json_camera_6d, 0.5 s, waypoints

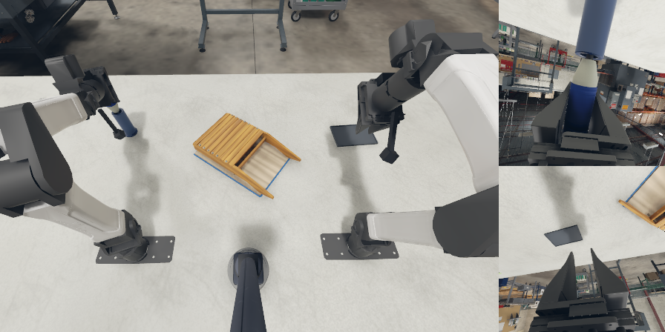R 293 -90 574, -1 13 99, -100 1 -1, 30. L -444 -218 714, -26 -52 82, -96 25 -14, 37. Camera 1392, 0 -55 -84
{"right": {"position": [0.293, -0.090, 0.574], "rotation": [0.011, 0.991, -0.135, -1.000, 0.009, -0.015], "gripper": 0.030}, "left": {"position": [-0.444, -0.218, 0.714], "rotation": [0.135, 0.818, 0.560, -0.957, 0.254, -0.139], "gripper": 0.037}}

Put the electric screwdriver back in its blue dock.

{"right": {"position": [0.293, -0.090, 0.574], "rotation": [0.011, 0.991, -0.134, -1.000, 0.009, -0.015], "gripper": 0.030}, "left": {"position": [-0.441, -0.220, 0.716], "rotation": [0.130, 0.817, 0.562, -0.962, 0.240, -0.126], "gripper": 0.026}}
